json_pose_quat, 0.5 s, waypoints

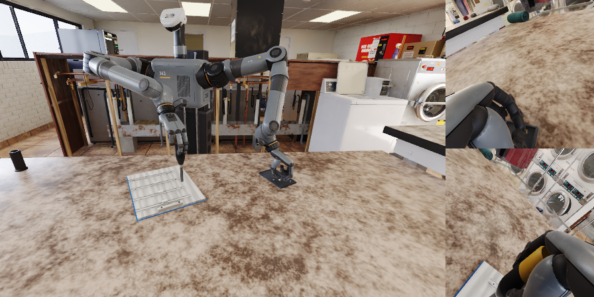R 498 192 944, 1 5 -100, 70 71 4, 27, tips 17 27 123, 26 70 124, 6 70 124, -14 42 56. L 343 583 786, 28 -4 -96, -11 -99 1, 0, tips 17 -39 107, 24 -51 109, 6 -44 70, -13 -40 63. Base. Camera 1150 526 1245, -90 -23 -38, -26 97 2
{"right": {"position": [0.498, 0.192, 0.944], "rotation": [0.004, -0.377, -0.926, -0.024], "gripper": 0.027, "thumb": [0.017, 0.027, 0.123], "index": [0.026, 0.070, 0.124], "middle": [0.006, 0.070, 0.124], "ring": [-0.014, 0.042, 0.056]}, "left": {"position": [0.343, 0.583, 0.786], "rotation": [0.015, 0.988, -0.052, 0.144], "gripper": 0.000, "thumb": [0.017, -0.039, 0.107], "index": [0.024, -0.051, 0.109], "middle": [0.006, -0.044, 0.070], "ring": [-0.013, -0.040, 0.063]}, "base": [0.000, 0.000, 0.000]}

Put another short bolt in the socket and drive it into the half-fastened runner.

{"right": {"position": [0.496, 0.231, 0.993], "rotation": [0.002, -0.418, -0.908, -0.027], "gripper": 0.011, "thumb": [0.021, 0.060, 0.110], "index": [0.026, 0.053, 0.120], "middle": [0.005, 0.053, 0.118], "ring": [-0.013, 0.042, 0.056]}, "left": {"position": [0.465, 0.544, 0.828], "rotation": [0.190, 0.913, -0.168, 0.321], "thumb": [0.018, -0.040, 0.107], "index": [0.024, -0.049, 0.108]}}
